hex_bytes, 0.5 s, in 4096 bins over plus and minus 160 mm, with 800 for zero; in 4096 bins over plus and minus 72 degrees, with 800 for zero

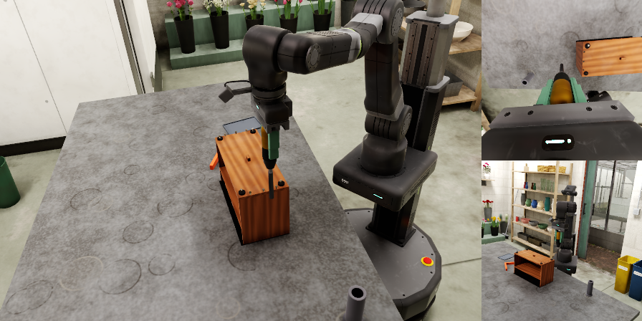R 25 492 715, -1 100 -1, -26 1 97, 32. Base. Camera 867, -5 59 81, 100 8 0

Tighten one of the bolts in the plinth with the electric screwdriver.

9F7BD88C68027FD80EFFF800800800
